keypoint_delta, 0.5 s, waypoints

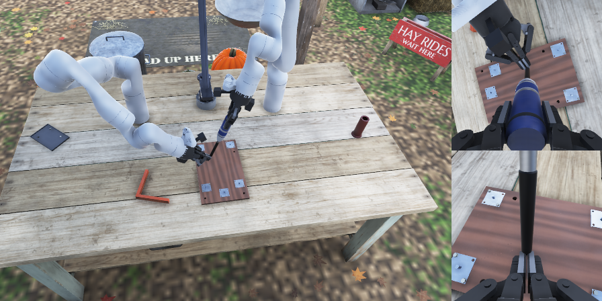R -49 1012 777, 64 71 28, 40 0 -92, 2. L 38 837 814, -33 93 -15, 11 19 98, 34. Camera 1844, 3 78 63, 100 -3 0

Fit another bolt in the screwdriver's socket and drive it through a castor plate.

R484488494494500514506500486 L509486500494493467502507533
